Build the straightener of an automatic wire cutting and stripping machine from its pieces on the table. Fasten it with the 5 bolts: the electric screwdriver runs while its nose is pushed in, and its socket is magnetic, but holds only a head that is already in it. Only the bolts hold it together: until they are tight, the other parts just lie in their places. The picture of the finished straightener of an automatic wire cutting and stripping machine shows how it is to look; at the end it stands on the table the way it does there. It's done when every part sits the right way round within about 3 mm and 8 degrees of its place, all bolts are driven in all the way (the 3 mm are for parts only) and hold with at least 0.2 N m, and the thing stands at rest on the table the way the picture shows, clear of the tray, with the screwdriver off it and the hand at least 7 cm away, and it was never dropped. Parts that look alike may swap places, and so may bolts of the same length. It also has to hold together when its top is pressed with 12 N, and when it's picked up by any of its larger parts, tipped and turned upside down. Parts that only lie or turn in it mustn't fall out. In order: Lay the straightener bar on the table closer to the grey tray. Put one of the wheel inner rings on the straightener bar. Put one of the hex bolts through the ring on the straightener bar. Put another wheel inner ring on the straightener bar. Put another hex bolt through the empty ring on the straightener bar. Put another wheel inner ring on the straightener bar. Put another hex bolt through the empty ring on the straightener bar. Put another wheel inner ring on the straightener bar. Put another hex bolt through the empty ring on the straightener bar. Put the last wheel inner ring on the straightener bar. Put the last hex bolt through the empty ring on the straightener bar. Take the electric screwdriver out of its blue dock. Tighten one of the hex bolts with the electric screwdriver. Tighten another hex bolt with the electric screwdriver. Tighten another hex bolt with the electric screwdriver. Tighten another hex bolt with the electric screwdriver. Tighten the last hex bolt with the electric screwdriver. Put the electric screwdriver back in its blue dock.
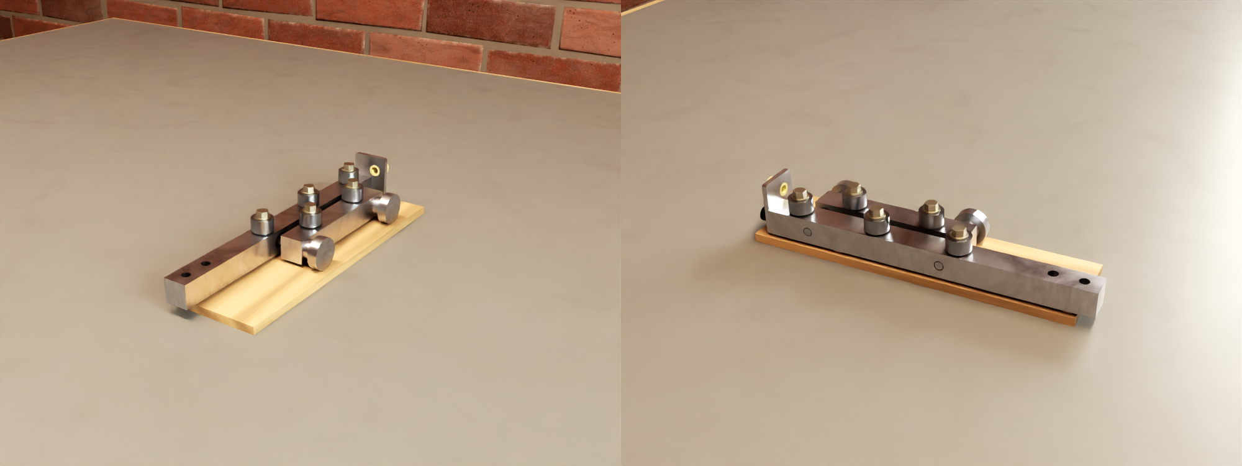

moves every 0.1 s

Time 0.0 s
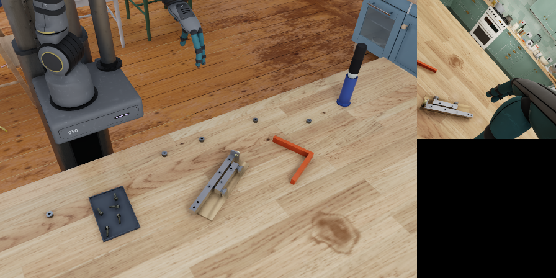C544 R489623452500600499548499412081t513490603i518589604m503589605e397584492

R499500499
hold
hold
hold
R500499499
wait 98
R501499498
R504496496500498500500
R510499493501495500500
R520514489501490501500
R528533485502487501500
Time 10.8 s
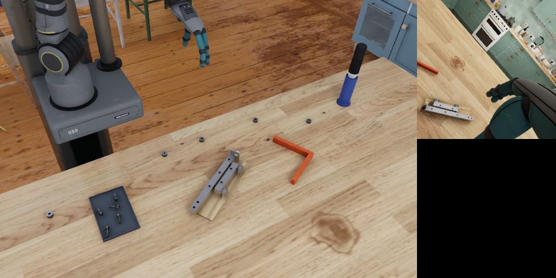C544 R492624451500600500552500415081t513490603i518589604m503589605e399584491

R534549482502485502500
R536556481502484501500
R535557482501484501500
R531552484501486501500
R524542487501489500500
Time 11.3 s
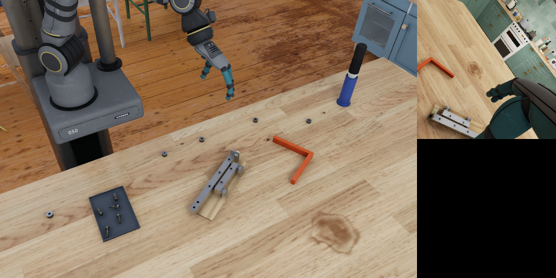C544 R506644444496600501569504428081t513490603i518589604m503589605e413587486

R516529491501493500500
R508516495
hold
R501501499500499499500
hold
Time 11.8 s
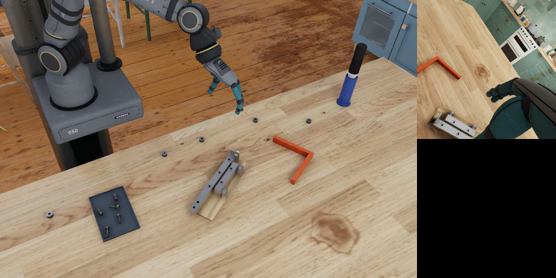C544 R510652442496600502574504432081t513490603i518589604m503589605e417590483

hold
R499500499500500500500
B500499500
B500491500
B500476500
B501459500
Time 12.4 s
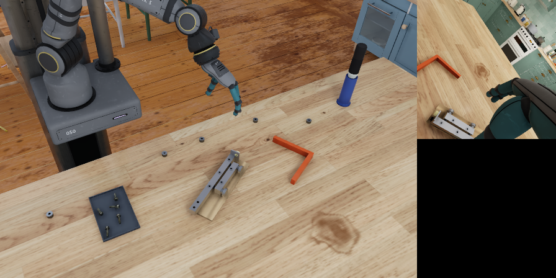C544 R507652441496600502574504433081t513490603i518589604m503589605e414589481

B501449500
B501448499
B500455499
B500468500
hold
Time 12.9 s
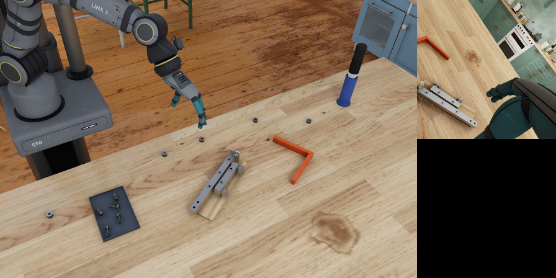C544 R486652428497600502574504433081t513490603i518589604m503589605e394590470

hold
hold
hold
hold
hold
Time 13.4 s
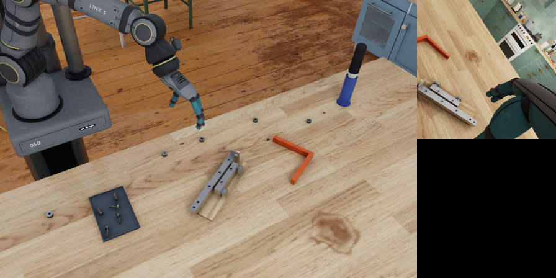C544 R486652428496600502574504433081t513490603i518589604m503589605e393590470

hold
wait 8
R501502499t500502500i500499500m500499500
R504508497500498500500t500506502i500496501m500498500
R510517495500497499500t500515504i500490503m500494501
R518529492500494499500t500502501i500498501m500496500
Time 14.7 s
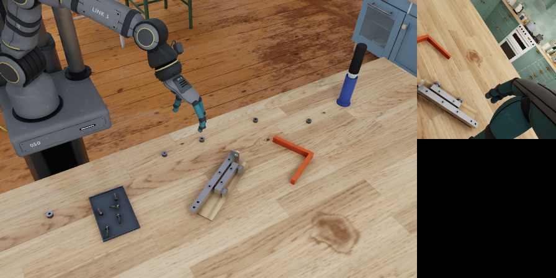C544 R488655428496600502575504434074t513498606i518583606m503586606e395590469

R525539489499493498500t500501500i500497500m500497500
R530548487499491498500t500498500i500501500m500501500
R533553486499491498500t500511501i500494501m500498500
R533557486499490498500t501527501i499484502m500492500
R531557487499491498500t502541496i499473501m500486500
